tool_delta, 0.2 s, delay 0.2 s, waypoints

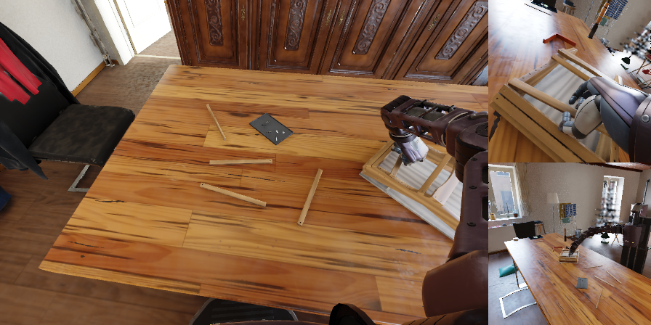R 495 524 418, 15 95 27, 75 7 -65, 9, tips 14 24 90, 14 55 92, 6 37 62, -8 34 55, -18 33 50. Base. Head -4 53. Camera 583, 0 80 60, 100 0 0

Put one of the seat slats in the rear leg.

R511497467500500500501t500501500i500500500m500500500r500500500l500500499 B500500500 E500503
